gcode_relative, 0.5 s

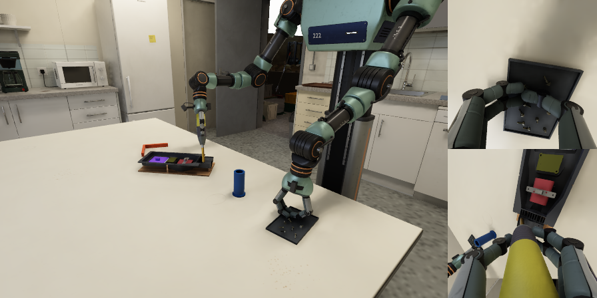R 535 -317 916, 23 39 -89, -45 -77 -45, 28, tips 0 -22 146, 12 23 146, -12 22 146. L 543 163 763, 9 -6 -99, -25 96 -8, 0, tips 0 7 129, 12 -6 130, -12 -6 131. Base. Camera 1102 528 1221, -59 -73 -35, -78 63 0

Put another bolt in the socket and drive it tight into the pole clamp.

T1 G91 G1 X-0.6 Y0.1 Z7.4 A0.0 B0.0 C0.0 S13.0
T2 G91 G1 X0.0 Y-0.9 Z9.7 A-0.2 B-0.3 C-0.4 S0.0
T2 M100 (thumb) 0.0 -7.2 -4.6
T2 M100 (index) 0.0 5.6 -3.6
T2 M100 (middle) 0.0 6.8 -3.7
